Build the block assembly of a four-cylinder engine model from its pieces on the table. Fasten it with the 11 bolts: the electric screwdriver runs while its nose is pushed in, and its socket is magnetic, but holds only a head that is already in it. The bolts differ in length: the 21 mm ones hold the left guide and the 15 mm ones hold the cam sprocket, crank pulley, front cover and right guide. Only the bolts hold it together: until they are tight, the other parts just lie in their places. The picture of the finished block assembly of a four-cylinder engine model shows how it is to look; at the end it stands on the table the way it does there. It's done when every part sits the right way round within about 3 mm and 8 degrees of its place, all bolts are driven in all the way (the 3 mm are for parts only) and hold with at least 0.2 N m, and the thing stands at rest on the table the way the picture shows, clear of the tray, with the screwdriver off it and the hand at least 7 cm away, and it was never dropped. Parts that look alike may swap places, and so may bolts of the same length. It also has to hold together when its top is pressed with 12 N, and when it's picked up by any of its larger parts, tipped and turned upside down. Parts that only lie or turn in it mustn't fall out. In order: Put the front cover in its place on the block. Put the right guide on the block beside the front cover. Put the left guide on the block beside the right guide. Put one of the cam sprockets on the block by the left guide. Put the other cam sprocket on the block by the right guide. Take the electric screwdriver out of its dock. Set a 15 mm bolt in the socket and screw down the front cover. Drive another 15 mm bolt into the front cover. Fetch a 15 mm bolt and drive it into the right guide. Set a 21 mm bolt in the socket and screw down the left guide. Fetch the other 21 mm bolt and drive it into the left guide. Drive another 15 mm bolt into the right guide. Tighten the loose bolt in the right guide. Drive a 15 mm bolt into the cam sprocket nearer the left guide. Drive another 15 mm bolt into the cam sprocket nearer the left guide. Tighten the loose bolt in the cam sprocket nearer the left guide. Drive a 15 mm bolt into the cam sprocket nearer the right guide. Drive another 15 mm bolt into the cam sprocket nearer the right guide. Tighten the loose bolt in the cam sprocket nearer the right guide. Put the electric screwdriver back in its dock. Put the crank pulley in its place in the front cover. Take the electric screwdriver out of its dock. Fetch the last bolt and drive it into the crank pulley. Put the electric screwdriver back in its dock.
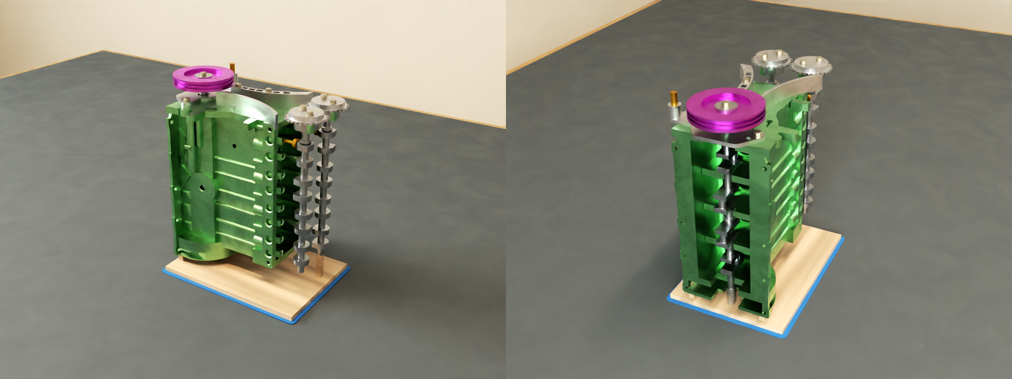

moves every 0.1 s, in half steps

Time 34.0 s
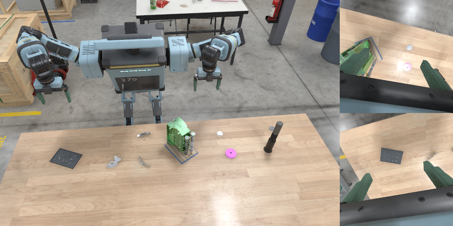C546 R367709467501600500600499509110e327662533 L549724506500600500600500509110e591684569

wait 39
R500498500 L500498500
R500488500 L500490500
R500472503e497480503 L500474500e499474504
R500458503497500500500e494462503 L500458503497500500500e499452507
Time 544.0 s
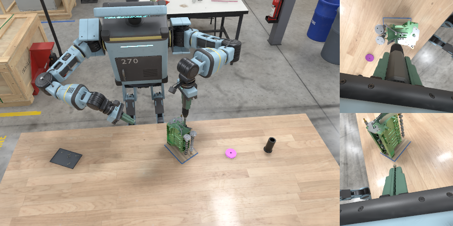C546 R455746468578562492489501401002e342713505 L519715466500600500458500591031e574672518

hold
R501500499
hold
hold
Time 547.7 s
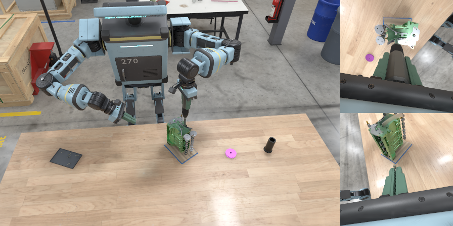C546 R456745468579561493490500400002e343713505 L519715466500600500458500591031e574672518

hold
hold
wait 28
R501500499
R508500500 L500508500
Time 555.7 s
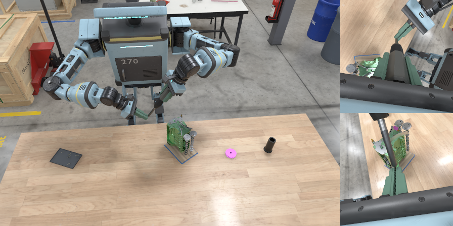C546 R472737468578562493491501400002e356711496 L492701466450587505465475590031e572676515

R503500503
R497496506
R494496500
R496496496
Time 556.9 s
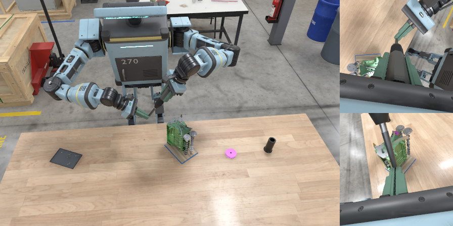C546 R473736467581558493491501400002e356712496 L493701466450587505464475590031e572676516

R506490500498500479500
R503492500
R501500501
R497506503
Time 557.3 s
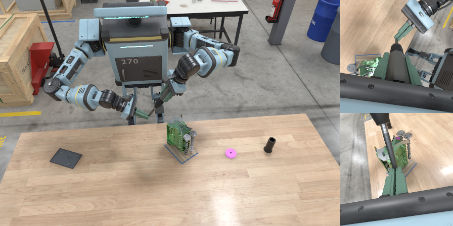C546 R473736467586551492491500400002e354716498 L493701466450587505464475590031e572676516

hold
hold
R500498500
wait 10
R500500500500500500514
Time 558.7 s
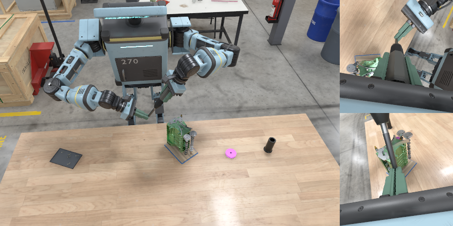C546 R473737467586550492491500400002e354716499 L492702466450587505465475590031e572676515

hold
hold
hold
hold
hold
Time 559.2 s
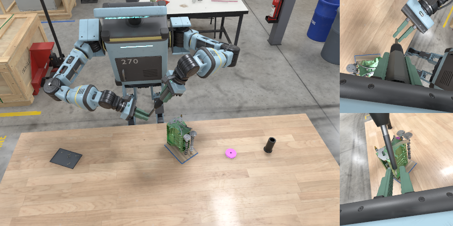C546 R473736467586550492491500400016e354716499 L492702466450587505465475590031e572676515

hold
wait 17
L501498501
R496498502 L511500502498500493500
R489494500 L526500502498500482500
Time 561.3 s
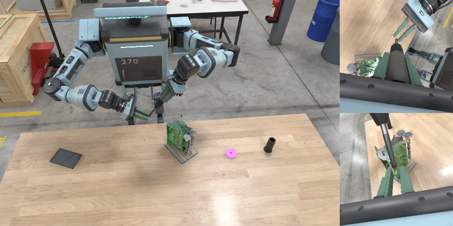C546 R473736468586550492491500400016e353716499 L493702466452588504464476590031e572676516

R476492500500498503500 L545500504497500465500
R462496497500498506500 L564502505495500452500
R445510495499496510500 L570508504494500448500
R433524490496492516500 L564514505495500452500
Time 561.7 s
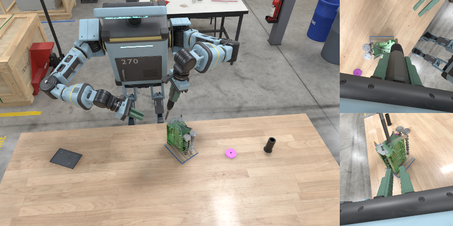C546 R466736467585553493492500400016e348714501 L504703467477597502459489591031e571669516

R420536483495490520500 L545522504497500465500
R414542478495488523500 L526526502498500482500
R408546475495488526500 L513524501500500492500
R410542474495488526500 L506514500
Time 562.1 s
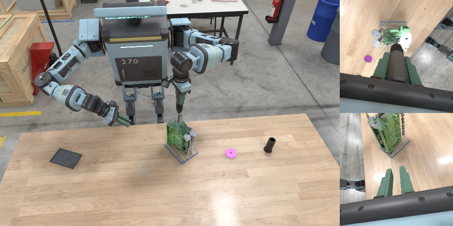C546 R449744463576565498500496400016e341711506 L512708467499600500458500591031e571669516

R411544475495488526500e479480511 L501506501
R408546475497488527500
R408546475497488527500
R407546474495488526500
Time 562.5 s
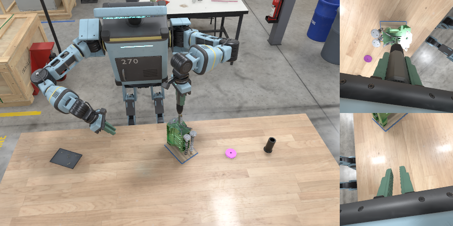C546 R427754457561579502511494401016e337708508 L513710467500600500458500591031e571669516

R406546475494488527500
R404546477494488527500
R410546477495488526500
R413546477495488526500
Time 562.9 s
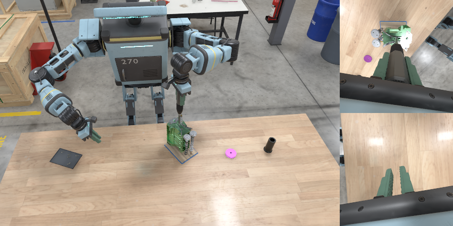C546 R407764451544590503522493403016e335707510 L513710467500600500458500591031e571669516

R411546475495488526500
R411546475495488526500
R410546477494488527500e501494496
R408544475494488527500
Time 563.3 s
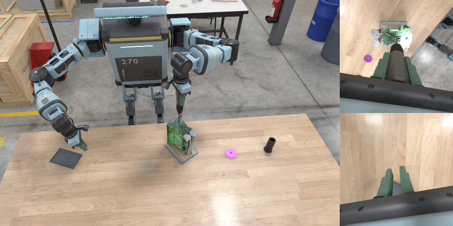C546 R390773447529596503531494405016e335707510 L513710467500600500458500591031e571669516

R407540474495488526500
R407542477495488526500
R417538478495490523500
R430534479495492520500
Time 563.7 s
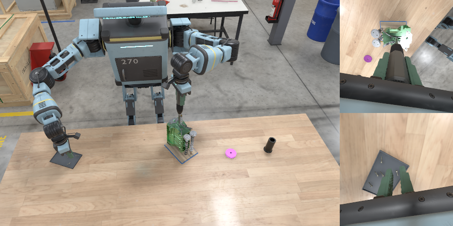C546 R368783441508600501541498409016e336707509 L513710467500600500458500591031e571669516

R451526482496494516500
R468516490499496510500
R484508496499498504500
hold
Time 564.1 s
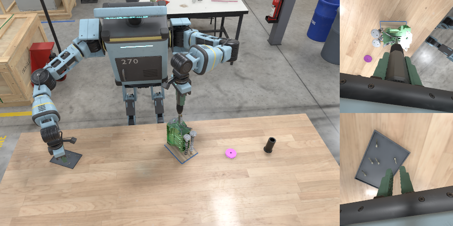C546 R360787438500600500544500410016e337708508 L513710467500600500458500591031e571669516

R500500500
hold
hold
hold
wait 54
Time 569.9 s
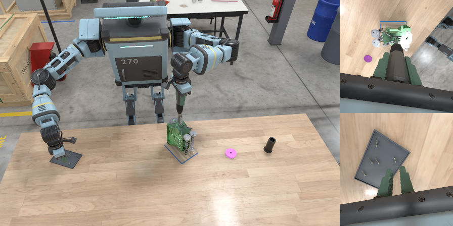C546 R360787438500600500544499410016e337708508 L513710467500600500458500591031e571669516

R500500500500500500493
R500506500
R500514503 L500500500
R502526504501502501500 L501506501
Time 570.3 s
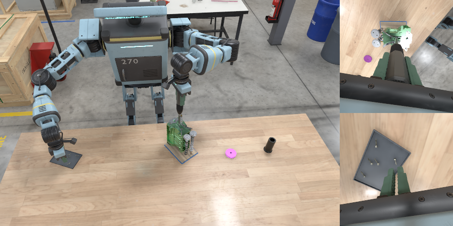C546 R360789438500600500544500410007e337709508 L513710467500600500458500591031e571669516

R500538503501504501500 L501508501
R500538503 L501508501
R500532500499502501503 L500508500
R501520499499502501503 L499506501
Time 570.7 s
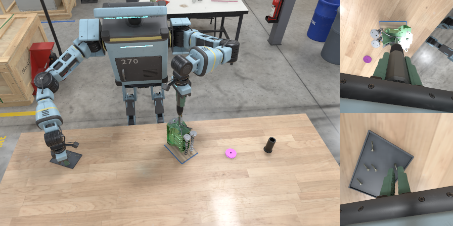C546 R360797439499600500542500409011e340712507 L513713467500600500458500591031e572671516

R503512500500500500503 L499504501
R500504500500500500497
R501500501
R503498503
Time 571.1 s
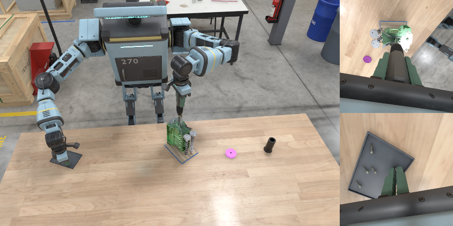C546 R361798439499600500542500409005e341713507 L513713468500600500458500591031e572671516

R506498503
R506500503
R506500503
R504500501
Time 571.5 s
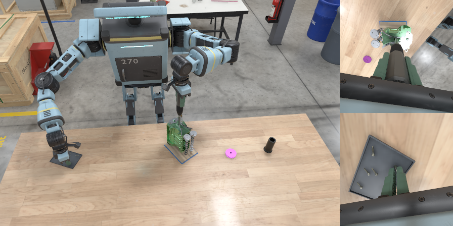C546 R362798439499600500542500409005e340713507 L513713468500600500458500591031e572671516

hold
R500502500
R500506500
R500508500
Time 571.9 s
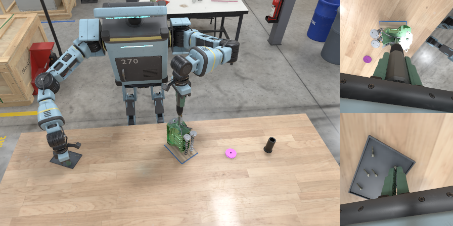C546 R362799439499600500542500409005e340714507 L513713468500600500458500591031e572671516

R500506500
hold
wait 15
R500502500500500500495
L500500500
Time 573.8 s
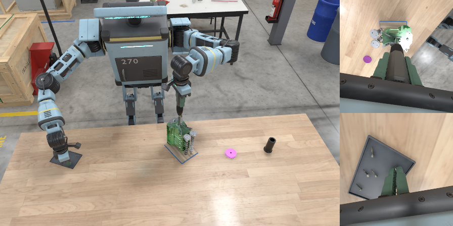C546 R362799439499600500542500409004e341714507 L513713468500600500458500591031e572671516

L501498499
L501496499
L500494500
hold
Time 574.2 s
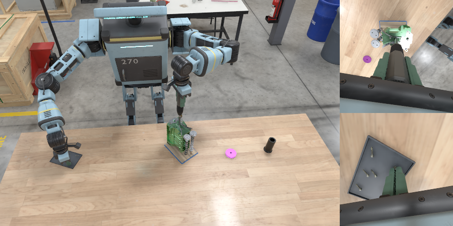C546 R362799439499600500542500409002e341714507 L513713468500600500458500591031e572671516

hold
L499498499
L500500500
L500502500
L500502500
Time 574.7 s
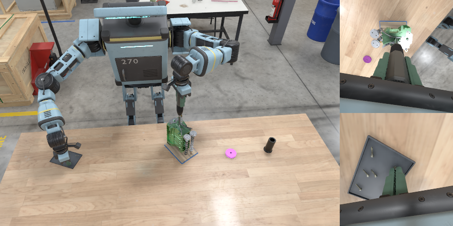C546 R362799439499600500542500409002e341714507 L513713468500600500458500591031e572671516

hold
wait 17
R500500500
R500490500
R504476501501500499500 L499498499
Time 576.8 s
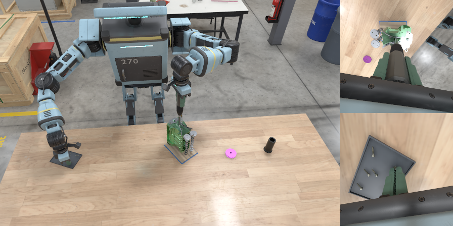C546 R362798440499600500542501409002e340714507 L513713468500600500458500591031e572671516

R516460504500502494500 L499494499
R536450509501506490500 L500492500
R560450517504508484500
R577454522503510479500 L500498500
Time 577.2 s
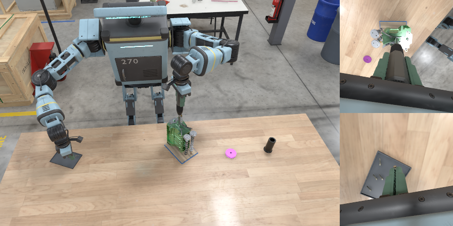C546 R370789442506600501538498408002e337710508 L513712467500600500458500591031e571671516

R587456526503514476500 L500502500e500494503
R589456528505514474500 L500504500
R589456528506512473500 L500502500
R593460529506512473500e494496500 L500506500
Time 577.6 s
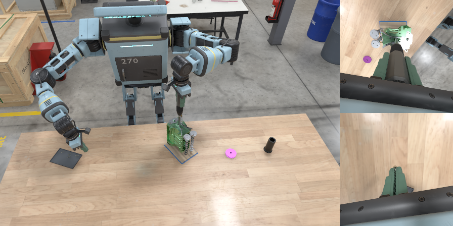C546 R391778448527596503527495404002e335709510 L513713467500600500458500591031e571670516

R593458526505514474500
R593458526505514474500
R592454525505514474500
R590456526505514474500
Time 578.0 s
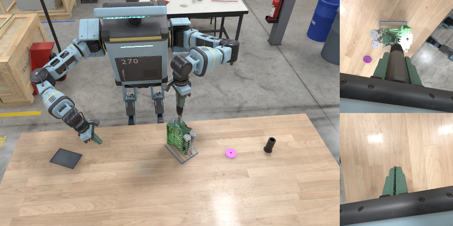C546 R411768454545589502516494401002e335709510 L513713467500600500458500591031e571670516

R592454528503512473500
R590456526505512474500
R593456526505514474500
R594456525505514474500
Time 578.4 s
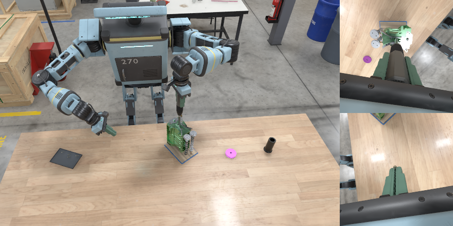C546 R431759460561579499505496400002e337711509 L513713467500600500458500591031e571670516

R591454522503512473500e517508488
R589454522503512473500
R584456524503514476500
R577460525505512477500
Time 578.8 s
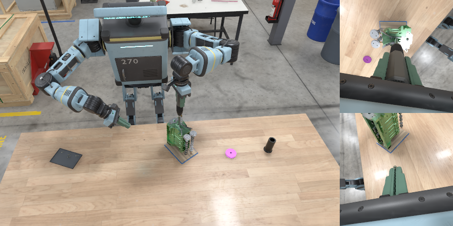C546 R450749465574567495494499400002e341713506 L513713467500600500458500591031e571670516

R559470519502508483500
R536480511501506490500
R516490504
R504498501500500497500
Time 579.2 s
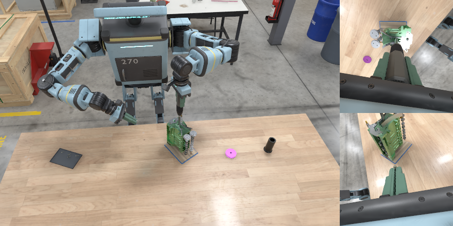C546 R457745467578562493491500400002e344715504 L513713467500600500458500591031e571670516

hold
hold
hold
R499500499
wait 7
L500500500
L500498500
L500496500
L501494499
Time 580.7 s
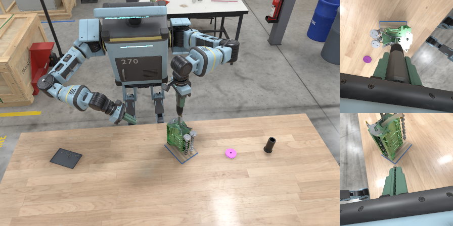C546 R457745467579562493491500400002e344715505 L513713467500600500458500591031e571670516

hold
hold
L500500500
L500504500
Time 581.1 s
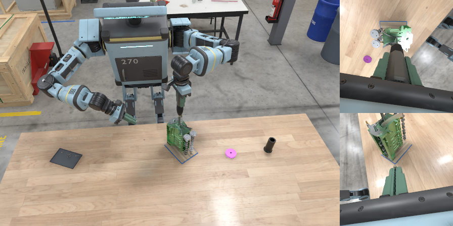C546 R457745467579562493491500400002e344715505 L513712467500600500458500591031e571670516

L499504501
L499502501
hold
hold
hold
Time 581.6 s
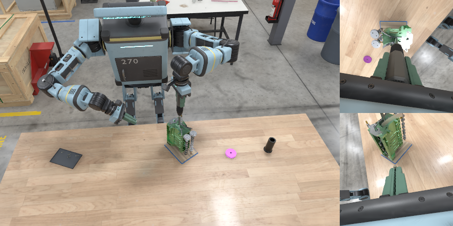C546 R457745467579562493491500400002e344715505 L513713467500600500458500591031e571670516

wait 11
L500498500
L500494500
L500486500
L499480501
L499482501
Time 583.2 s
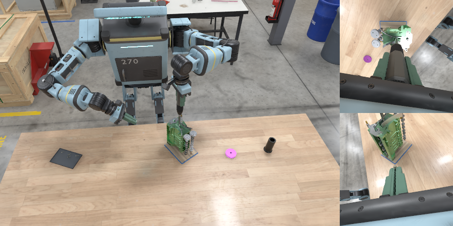C546 R457745467579562493491500400002e344715505 L513711467500600500458500591031e571670516

L499490501
hold
hold
hold
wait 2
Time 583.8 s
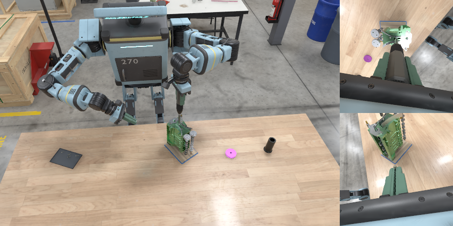C546 R457745467579562493491500400002e344715505 L512710468500600500458500591031e571669516

hold
hold
L500496500
hold
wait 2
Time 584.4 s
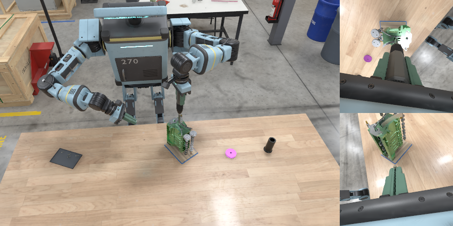C546 R457745467579562493491500400002e344715505 L512709468500600500458500591031e571669516

hold
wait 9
L500500500
L500502500
L500504500
